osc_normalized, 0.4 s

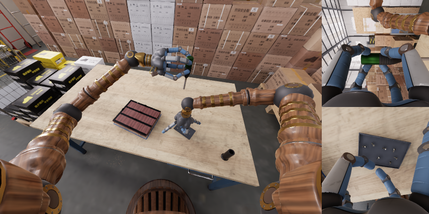R 557 -159 44, 0 0 -100, -97 -26 0, 10, tips 0 -15 163, 144 0 159, 0 15 163, -145 0 158. L 642 -132 525, -18 -98 -1, -69 13 -71, 43, tips 0 33 177, 32 1 177, -1 -30 177, -30 -1 177. Base. Head 0 50. Camera 115 -1 833, 64 0 -77, 0 -100 0

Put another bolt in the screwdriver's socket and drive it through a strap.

[0.000, -0.009, -0.043, 0.001, 0.002, 0.014, 0.90, 0.000, 0.000, 0.000, 0.000, 0.000, 0.000, 0.000, 0.000, 0.000, 0.000, 0.000, 0.000, 0.000, 0.000, 0.000, 0.000, 0.000, 0.000, 0.71, 0.000, 0.000, 0.000, 0.000, 0.000, 0.000, 0.000, 0.000, 0.000, 0.000, 0.000, 0.000, 0.000, 0.000, 0.000, 0.000, 0.000]
